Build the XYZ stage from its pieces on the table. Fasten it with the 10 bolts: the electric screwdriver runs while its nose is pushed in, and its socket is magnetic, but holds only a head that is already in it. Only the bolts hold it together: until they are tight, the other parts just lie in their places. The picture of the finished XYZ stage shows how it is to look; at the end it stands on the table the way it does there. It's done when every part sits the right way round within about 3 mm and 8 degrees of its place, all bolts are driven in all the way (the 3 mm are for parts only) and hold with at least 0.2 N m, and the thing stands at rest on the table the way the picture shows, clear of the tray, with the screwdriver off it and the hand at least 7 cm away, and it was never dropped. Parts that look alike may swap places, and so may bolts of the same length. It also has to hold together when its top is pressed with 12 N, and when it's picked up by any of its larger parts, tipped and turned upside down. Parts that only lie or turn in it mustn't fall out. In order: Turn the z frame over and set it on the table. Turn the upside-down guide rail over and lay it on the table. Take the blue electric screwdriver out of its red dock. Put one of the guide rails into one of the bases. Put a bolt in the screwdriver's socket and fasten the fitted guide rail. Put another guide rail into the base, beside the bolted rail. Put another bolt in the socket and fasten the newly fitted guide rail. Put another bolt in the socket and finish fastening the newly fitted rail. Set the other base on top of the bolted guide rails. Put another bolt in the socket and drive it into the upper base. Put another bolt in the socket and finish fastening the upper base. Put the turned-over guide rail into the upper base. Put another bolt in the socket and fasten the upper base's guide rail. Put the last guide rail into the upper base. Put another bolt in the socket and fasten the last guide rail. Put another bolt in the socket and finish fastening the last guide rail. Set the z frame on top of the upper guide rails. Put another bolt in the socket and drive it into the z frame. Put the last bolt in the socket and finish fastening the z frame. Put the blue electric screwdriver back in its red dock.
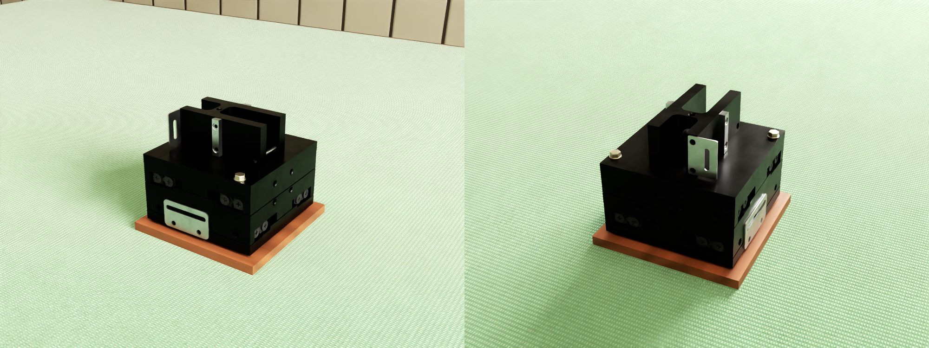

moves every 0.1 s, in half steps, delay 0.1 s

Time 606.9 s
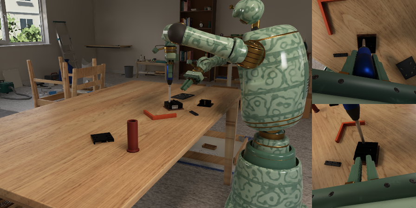C514 R537581652437559450438501578012e618544735 L517561637499600500494500600034e523502564

L501500502
hold
L498498501
L498498501
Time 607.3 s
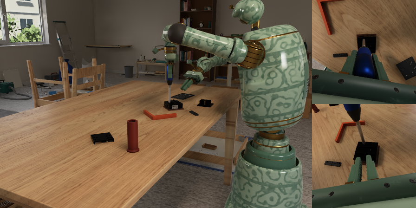C514 R536581652437559450438501578012e618544735 L517561637499600500494500600034e523503565

L499500498
L501500497
hold
L504498499
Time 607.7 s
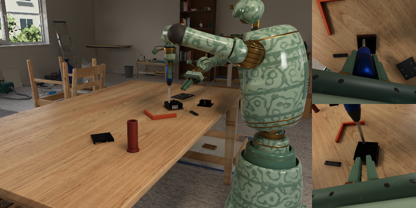C514 R537581652437559450438501578012e618544735 L516562637499600500494500600034e522503565

hold
hold
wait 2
L502500499
L502506499
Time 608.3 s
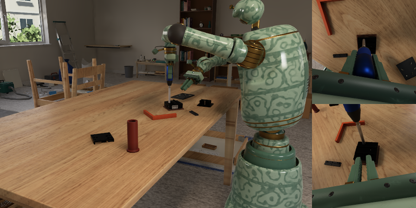C514 R537581652437559450438501578012e618544735 L517562636499600500494499600034e522503564

L503512501
L501514502
L500512500
L500512500
